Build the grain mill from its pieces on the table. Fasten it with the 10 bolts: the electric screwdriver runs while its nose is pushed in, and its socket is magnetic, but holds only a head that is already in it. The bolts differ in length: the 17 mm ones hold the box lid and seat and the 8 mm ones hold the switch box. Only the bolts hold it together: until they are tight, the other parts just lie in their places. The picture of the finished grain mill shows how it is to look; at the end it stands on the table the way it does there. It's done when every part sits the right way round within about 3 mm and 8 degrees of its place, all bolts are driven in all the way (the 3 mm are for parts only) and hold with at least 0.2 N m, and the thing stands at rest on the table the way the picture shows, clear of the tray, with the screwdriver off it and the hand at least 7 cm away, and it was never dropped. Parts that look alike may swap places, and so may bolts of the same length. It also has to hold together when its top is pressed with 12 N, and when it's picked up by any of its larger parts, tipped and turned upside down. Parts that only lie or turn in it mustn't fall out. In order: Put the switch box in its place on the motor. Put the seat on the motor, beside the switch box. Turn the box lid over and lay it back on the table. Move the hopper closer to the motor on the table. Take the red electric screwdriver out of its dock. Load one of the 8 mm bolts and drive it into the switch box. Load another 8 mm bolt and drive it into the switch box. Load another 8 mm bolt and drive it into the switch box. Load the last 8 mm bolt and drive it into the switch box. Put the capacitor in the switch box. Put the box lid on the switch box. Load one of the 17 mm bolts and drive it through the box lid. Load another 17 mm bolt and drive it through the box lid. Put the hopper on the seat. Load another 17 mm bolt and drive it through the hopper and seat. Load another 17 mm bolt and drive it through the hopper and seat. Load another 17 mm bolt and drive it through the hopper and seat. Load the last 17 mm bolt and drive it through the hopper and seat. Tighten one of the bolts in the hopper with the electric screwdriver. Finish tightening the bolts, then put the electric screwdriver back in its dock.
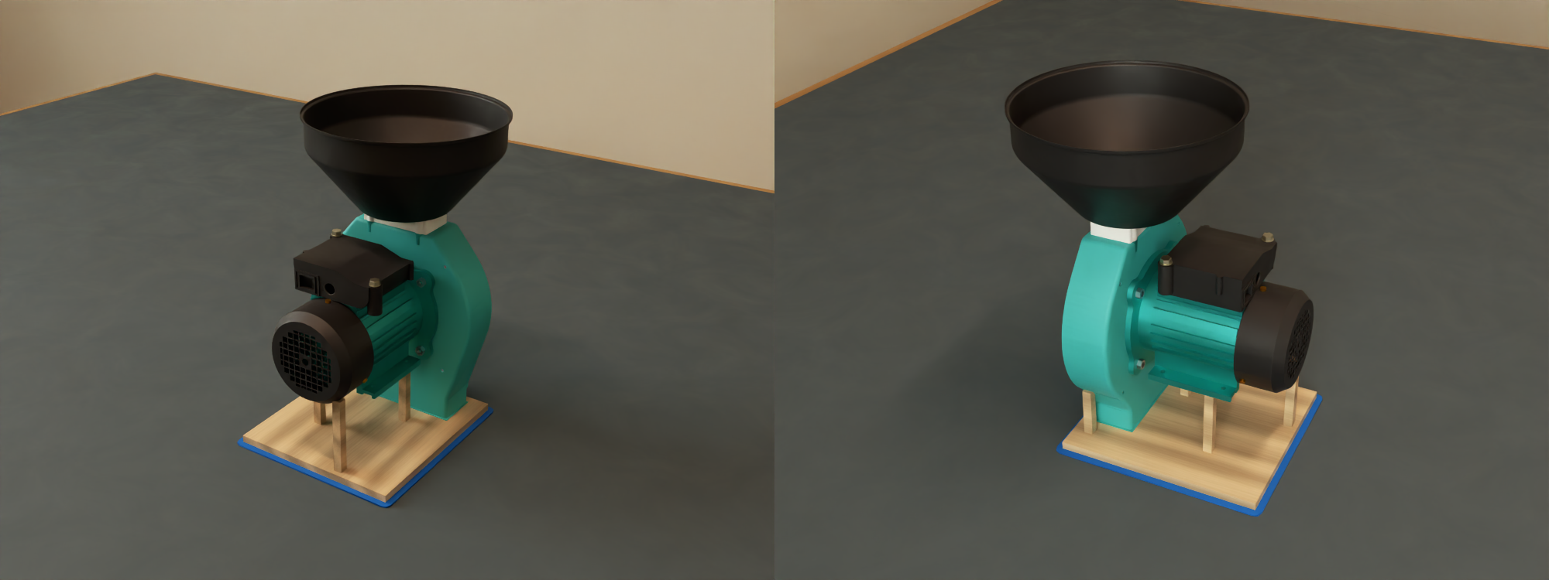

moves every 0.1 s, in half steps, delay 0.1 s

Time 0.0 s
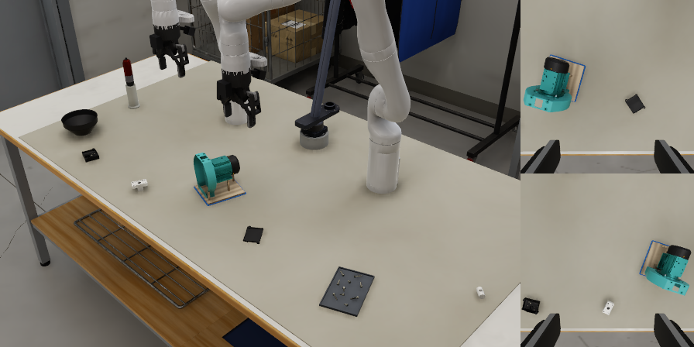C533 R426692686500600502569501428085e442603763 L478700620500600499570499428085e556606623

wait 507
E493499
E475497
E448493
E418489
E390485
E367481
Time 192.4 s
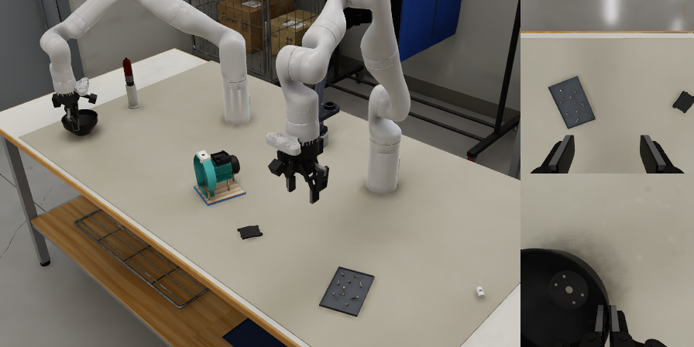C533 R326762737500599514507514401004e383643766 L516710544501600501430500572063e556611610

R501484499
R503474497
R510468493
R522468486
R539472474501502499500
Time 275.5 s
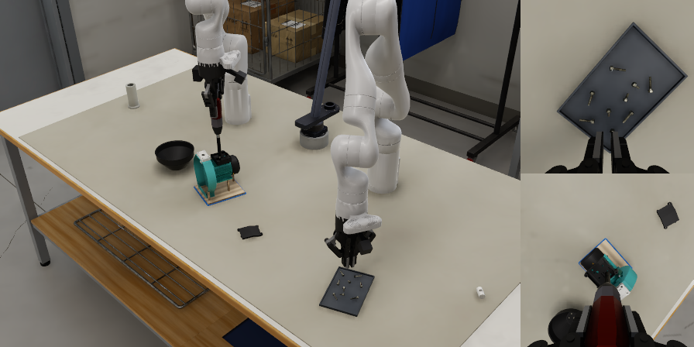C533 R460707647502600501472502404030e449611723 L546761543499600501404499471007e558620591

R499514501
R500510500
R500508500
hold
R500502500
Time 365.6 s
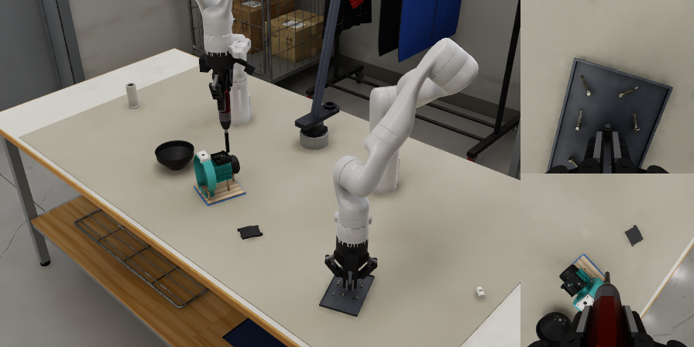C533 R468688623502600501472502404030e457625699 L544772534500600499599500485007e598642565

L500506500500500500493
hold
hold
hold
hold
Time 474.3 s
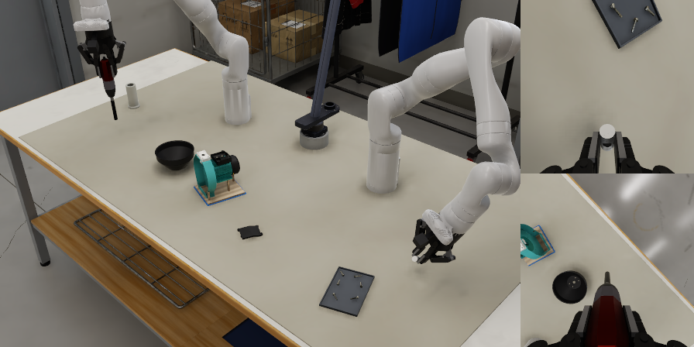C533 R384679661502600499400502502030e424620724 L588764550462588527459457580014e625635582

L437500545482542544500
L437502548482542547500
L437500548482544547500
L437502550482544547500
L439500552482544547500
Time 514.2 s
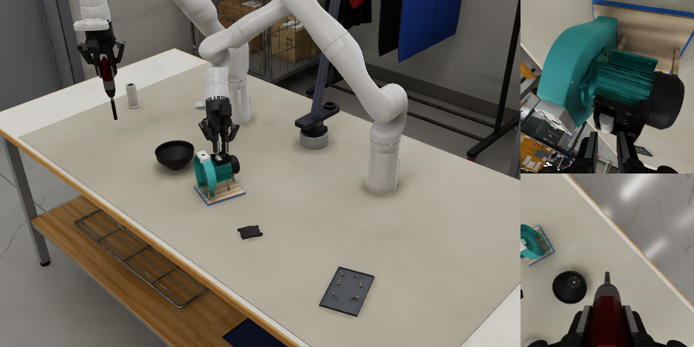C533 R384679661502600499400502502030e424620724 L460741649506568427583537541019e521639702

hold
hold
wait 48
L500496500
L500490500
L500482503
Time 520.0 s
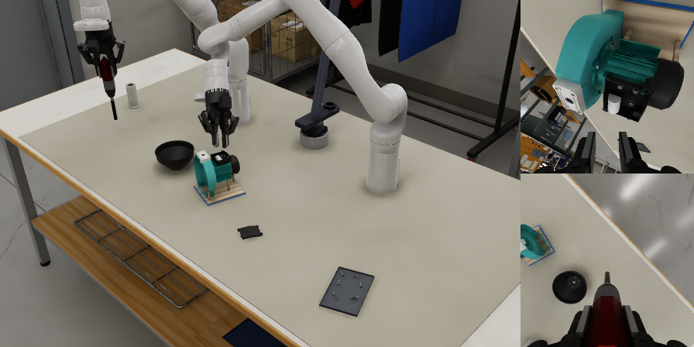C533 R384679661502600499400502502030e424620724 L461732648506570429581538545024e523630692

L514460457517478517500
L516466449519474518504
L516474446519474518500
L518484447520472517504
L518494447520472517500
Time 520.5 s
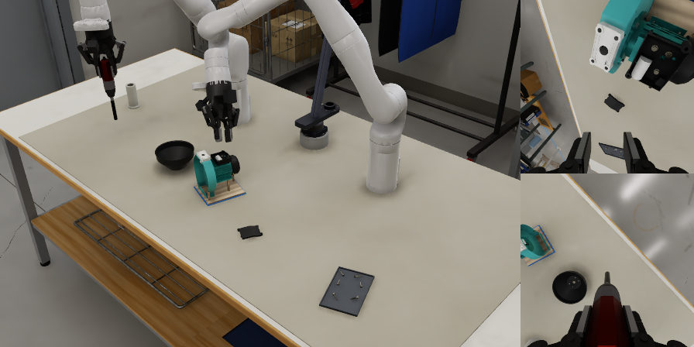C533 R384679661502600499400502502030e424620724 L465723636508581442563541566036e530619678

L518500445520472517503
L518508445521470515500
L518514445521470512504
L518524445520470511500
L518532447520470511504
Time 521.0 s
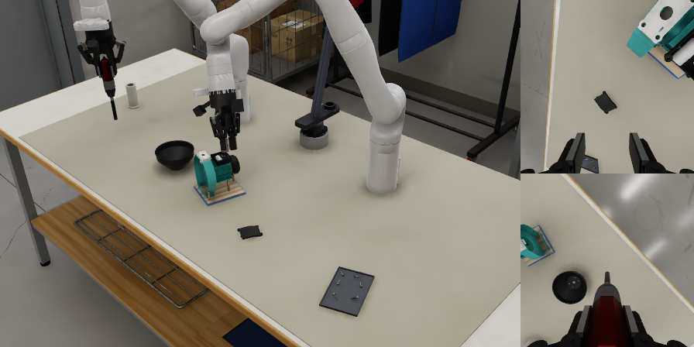C533 R384679661502600499400502502030e424619724 L469724623509591459540535585044e532615667

L519540446520468511500e488500458
L518548447521468510504
L518558447520468508500
L516564446520468508504
L516572449520468505500
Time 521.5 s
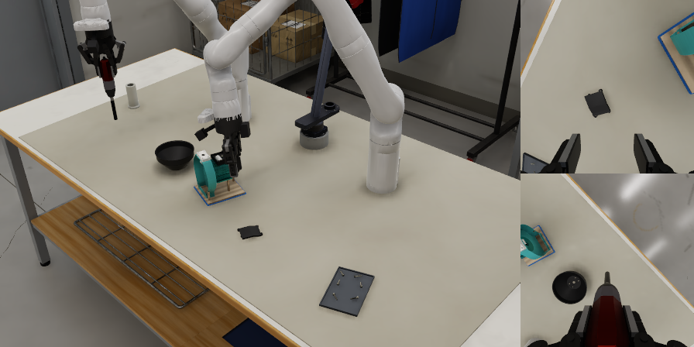C533 R384679661502600499400502502030e424619724 L474736610510597478511521597052e528615655

L516576449521468504500
L513578455520472503503
L515572456516474501504
L512560467513480501500
L510548473509484503500
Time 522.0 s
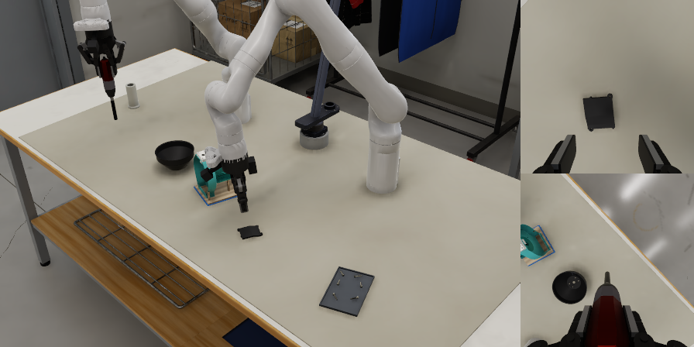C533 R384679661502600499400502502030e424619724 L478755597511599498484504599061e517624637

L504530484506490503500
hold
L499500499
hold
hold
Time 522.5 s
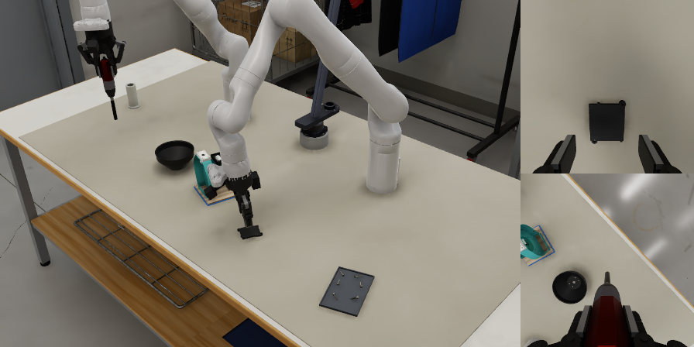C533 R384679661502600499400502502030e424620724 L479762593510599503476500597061e514627631

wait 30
L500502500
L500506500
L501514501
L503522500
L503530500
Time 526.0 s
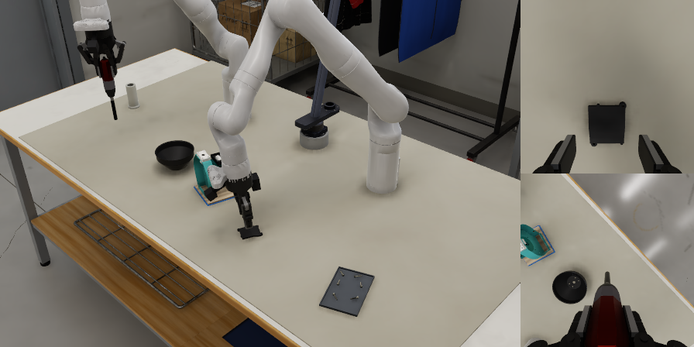C533 R384679661502600499400502502030e424620724 L479764594510599503476500597061e514628630

L503534500
L501532501
L503526500
L503520500501498501500
L503514500
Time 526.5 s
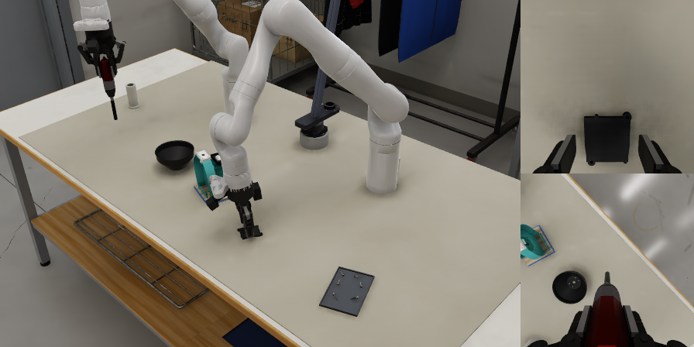C533 R384679661502600499400502502030e424620724 L480772593510599503476500597061e510632628

L501508501
hold
L500500500500500500475
hold
hold
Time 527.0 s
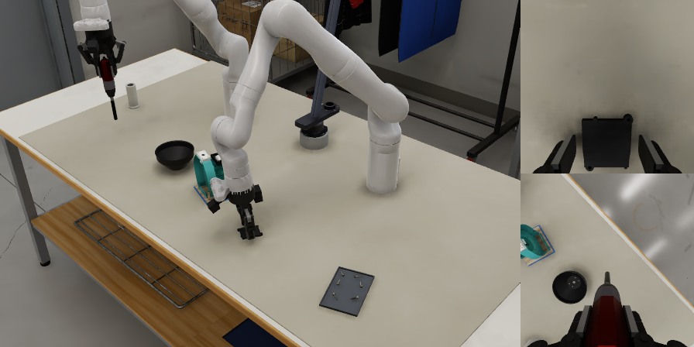C533 R384679661502600499400502502030e424620724 L480773594510599504475499597060e510633627

hold
hold
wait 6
Le522490460
hold
hold
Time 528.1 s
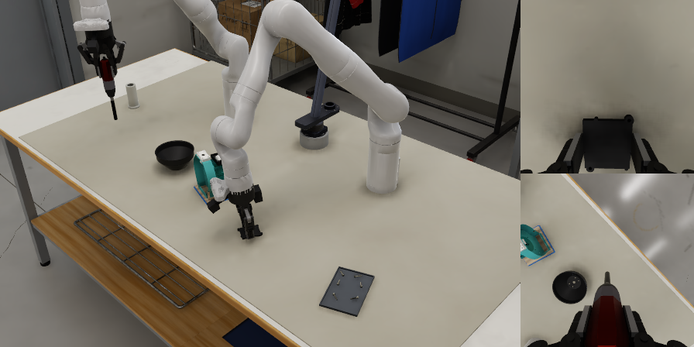C533 R384679660502600499400502502030e424620724 L480773594510599504475499597046e511632625

hold
hold
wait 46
L500496500
L500488500
L499476501
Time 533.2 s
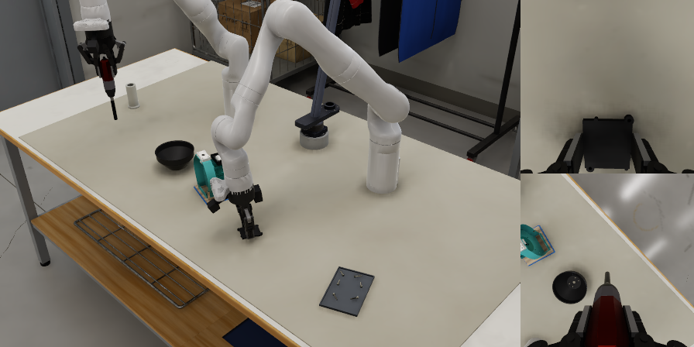C533 R384679661502600499400502502030e424620724 L480773594510599504475499597046e512632622

L497466506499496501500
L495448511497490500500
L492434517499482499500
L486420526497474500500
L486418537497466500500
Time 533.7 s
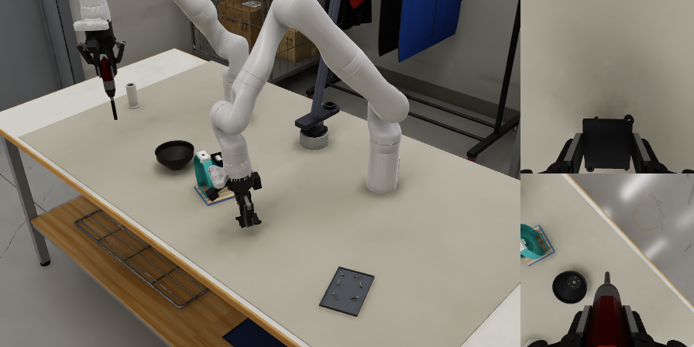C533 R384679661502600499400502502030e424620724 L479762596509600503468500595046e517625627

L487418545497462500500e529466562
L488422547496458499500
L488430550497456500500
L485438550497458500500
L484444548497458500500
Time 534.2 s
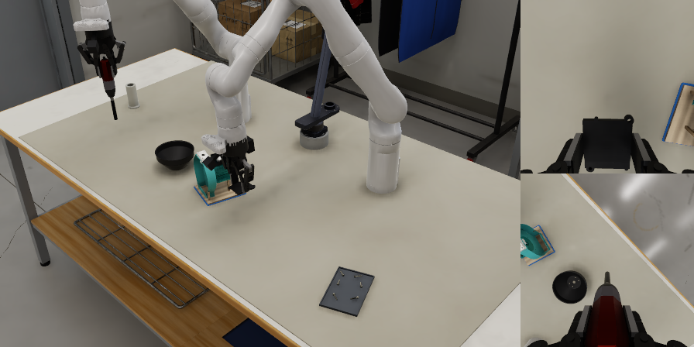C533 R384679661502600499400502502030e424620724 L476741607507600503437502578046e526617641

L482448547497458500500
L482454547497456500500
L481462548497456500500
L481468548497456500500
L484478548497456500500
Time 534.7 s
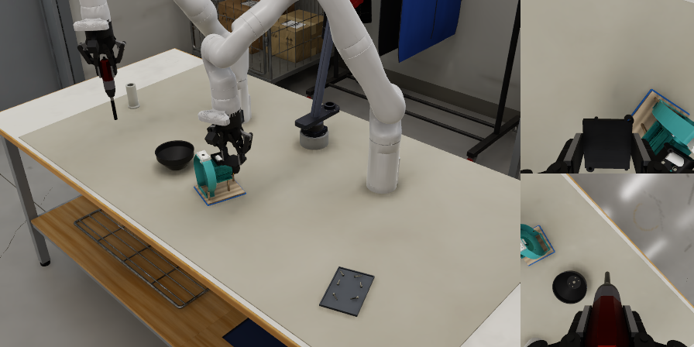C533 R384679661502600499400502502030e424620724 L472728619505600503412503547046e531614651

L484484548496456501500e505502541
L482492550496456501500
L482498550499454501500
L484506551499454501500
L484514551499454501500
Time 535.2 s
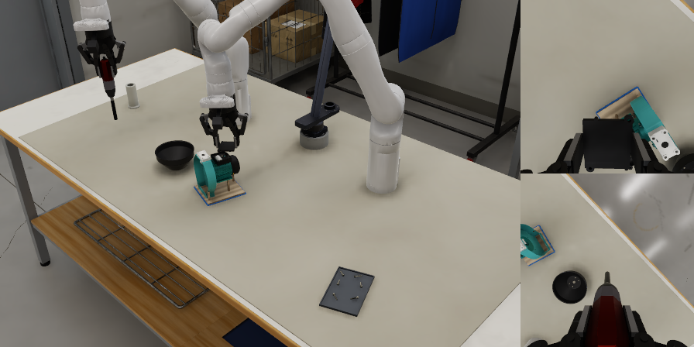C533 R384679661502600499400502502030e424620724 L468724632503600501400503508046e532614661

L482522553499454501500
L484528548499456501500
L485536544500462503500
L489542537500468503500
L490540527500474503500
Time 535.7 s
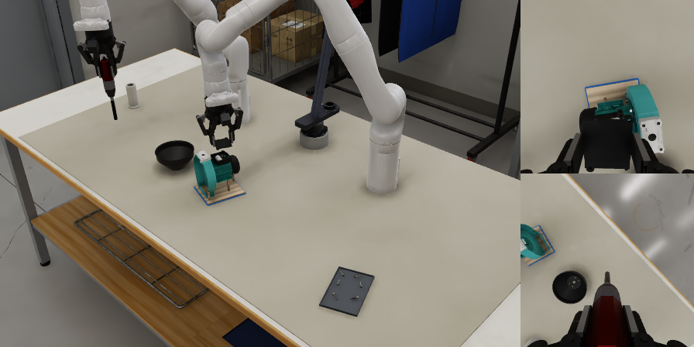C533 R384679661502600499400502502030e424620724 L464731645501600501405501469046e529617670

L492536520499482501500
L496530510
L499524504500498500500
hold
L500502500
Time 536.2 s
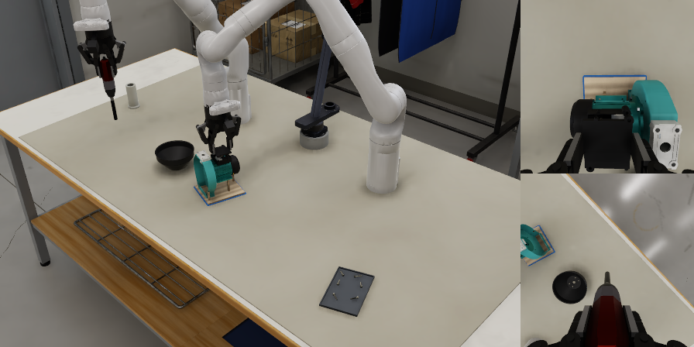C533 R384679661502600499400502502030e424620724 L462739650500600500410500456046e525621675

hold
hold
L500500500
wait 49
L500502500500498500500
hold
L499506499
L499508499497498500500
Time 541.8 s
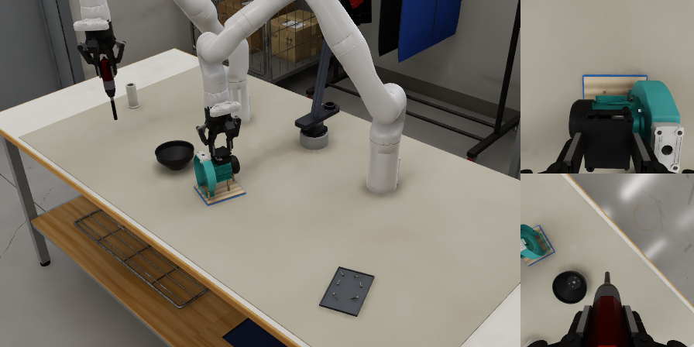C533 R384679661502600499400502502030e424620724 L462740650500600500411500455046e525621675

L500510497
L500508500
L500506500
L500506500
L500504500
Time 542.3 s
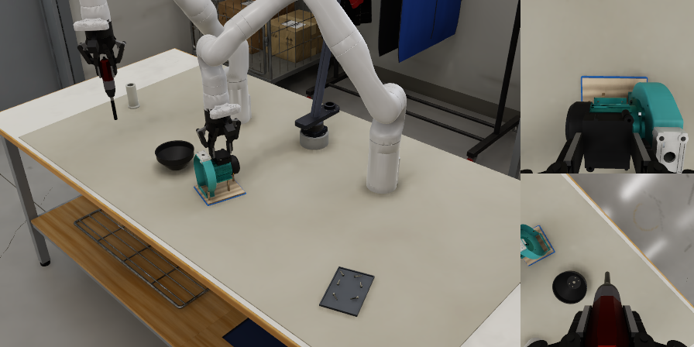C533 R384679661502600499400502502030e424620724 L462742650500600499411500454046e524622676

L500504500
hold
L499502501
hold
hold
hold
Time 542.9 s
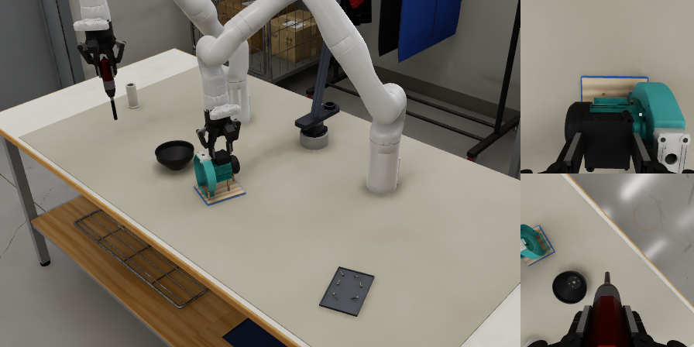C533 R384679661502600499400502502030e424620724 L462743650500600499411500454046e524622676

L501502501500498500500
hold
L501502501500500500500
Le503492480
L500502500
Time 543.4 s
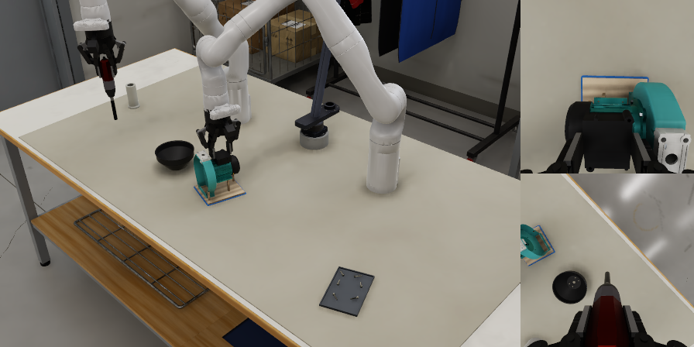C533 R384679661502600499400502502030e424620724 L462743650500600499411500454046e524622676

hold
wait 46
L500502500500500500515
L500502500500500500508
hold
hold
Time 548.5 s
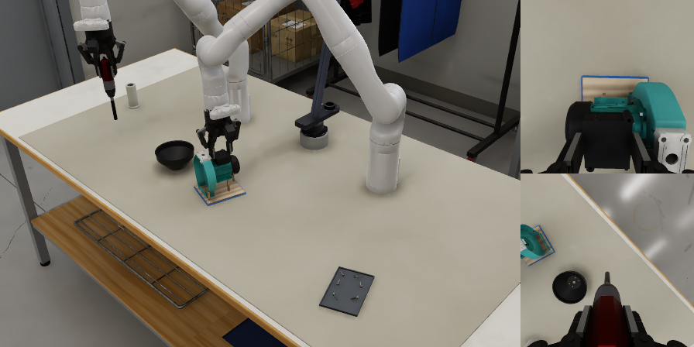C533 R384679661502600499400502502030e424620724 L462743650500600499411500454046e524622673

hold
hold
hold
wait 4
Le503496489
hold
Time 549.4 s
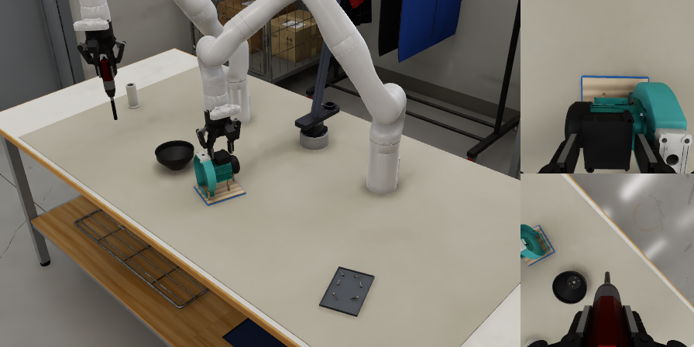C533 R384679661502600499400502502030e424620724 L462743650500600499411500454054e524621673

hold
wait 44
L500498500
L500492500
L500484500
L499474501
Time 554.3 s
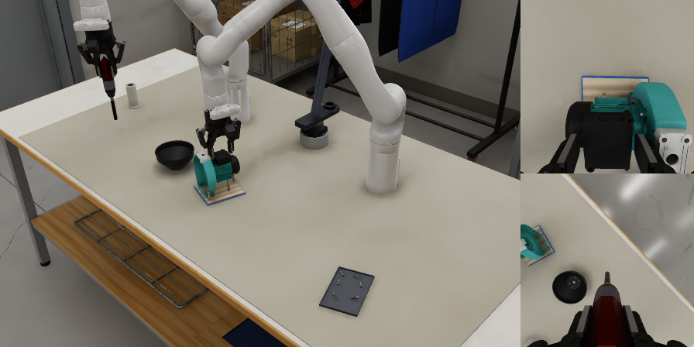C533 R384679661502600499400502502030e424620724 L462742650500600499411500454054e524621672

L501468499500502500503
L508464491500502500503
L521472478500502500497
L532480464500504500500
L543492450500506500491
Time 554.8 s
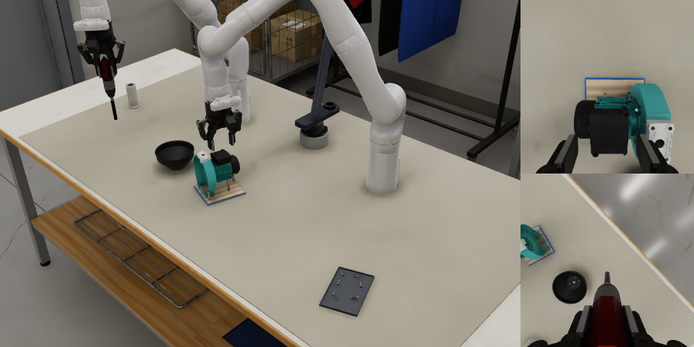C533 R384679661502600499400502502030e424620724 L464735648500600499411500455057e529617670

L551502436500508500500
L558514426500510500497
L561520426500510500500
L563524427500510500496
L560522424500508500500
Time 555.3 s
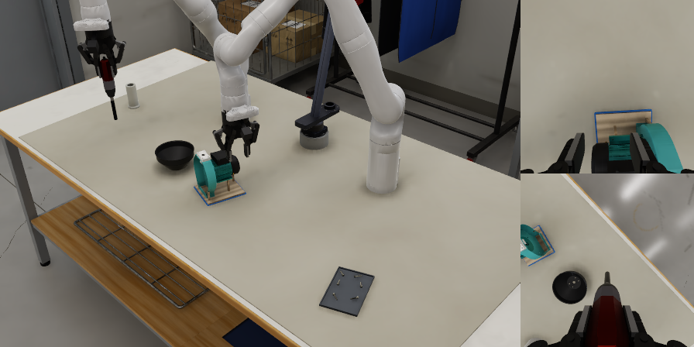C533 R384679661502600499400502502030e424620724 L477736631500600499408500462045e535612661

L558520420500508500497
L558518423500510500500
L563520424500510500497
L561520426500510500500
L563520427500508500496
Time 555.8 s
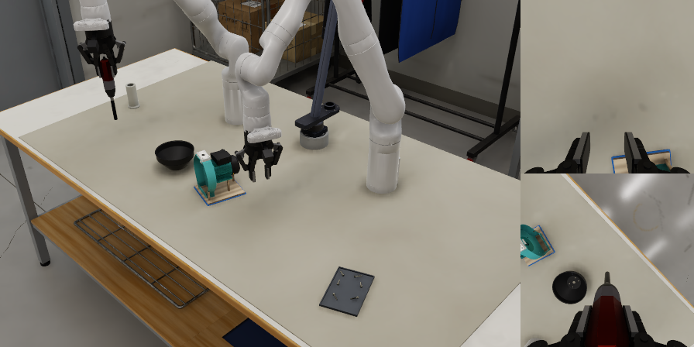C533 R384679661502600499400502502030e424619724 L493742611500600500405500470034e538610650

L563522427500508500500
L563522424499510499497e498504459
L563522424499510499500
L561518423500508500497
L563518421500508500500
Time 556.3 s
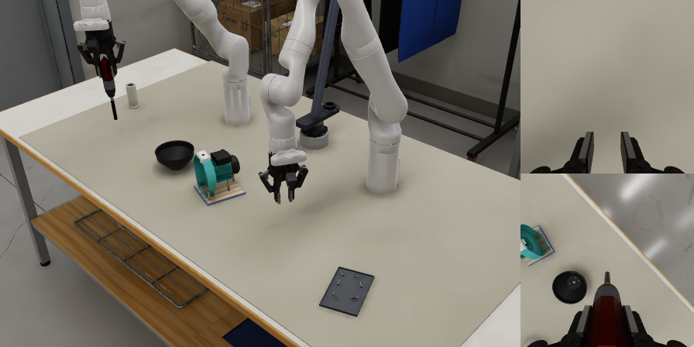C533 R384679661502600499400502502030e424619724 L509747592500600500402500479027e539610638

L562518418499510501496
L564520420500510500500
L564520420500510500497
L564520420500510500500
L565522421499508501497
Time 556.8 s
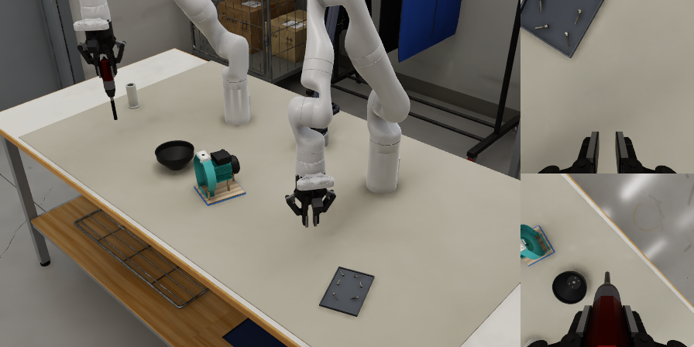C533 R384679661502600499400502502030e424619724 L525753571500600501401500487016e540613621

L564522426499508501500
L565522430500510500497
L561520428500510500500
L560518430500508500500
L553516434500508500500
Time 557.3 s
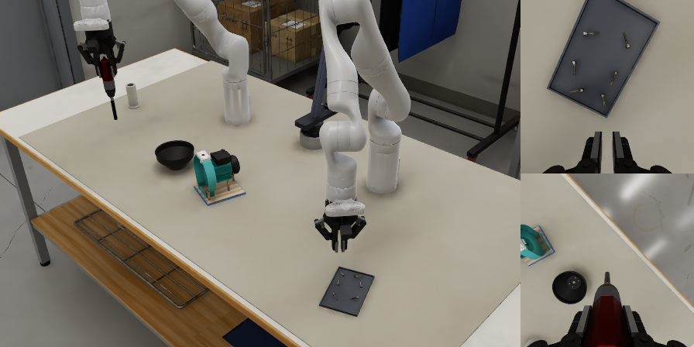C533 R384679661502600499400502502030e424619724 L542758552500600501400500496010e545618603

L544514443499506501500
L533512457499504501500
L522506471500504500503
L510502487500502500503
L503500497500500500503
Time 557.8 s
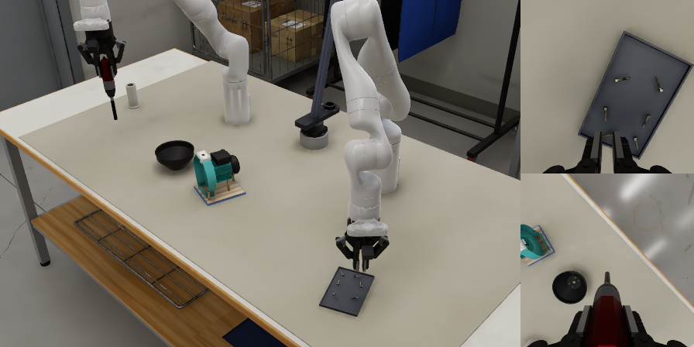C533 R384679661502600499400502502030e424620724 L553762538500600502400500502010e550623591

L500500503500500500496
hold
hold
L499500499
hold
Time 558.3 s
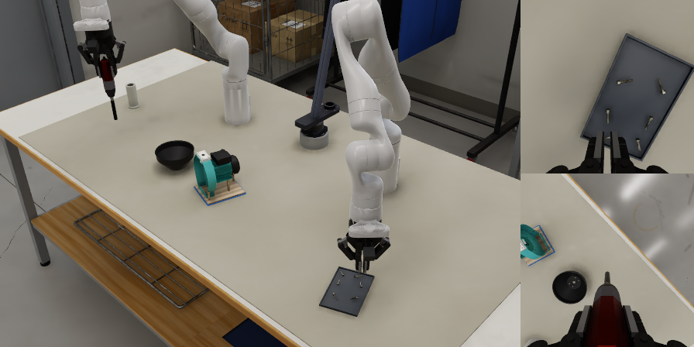C533 R384679661502600499400502502030e424620724 L553762538500600502400500502006e550623591

hold
hold
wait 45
L500502500
L500504500
L501510501
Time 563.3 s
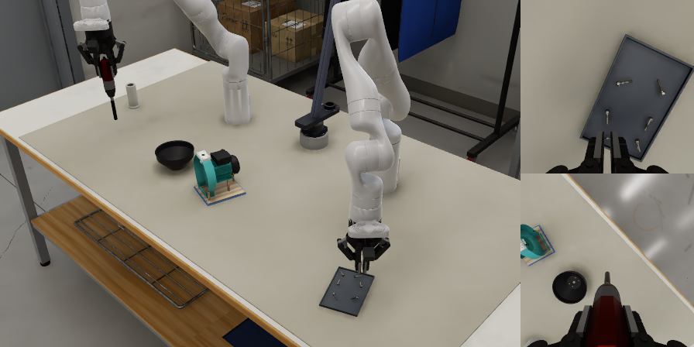C533 R384679661502600499400502502030e424620724 L553762538500600502400500502006e550623591

L501518501
L499526501499500499500
L497530500
L497528500
L501526499
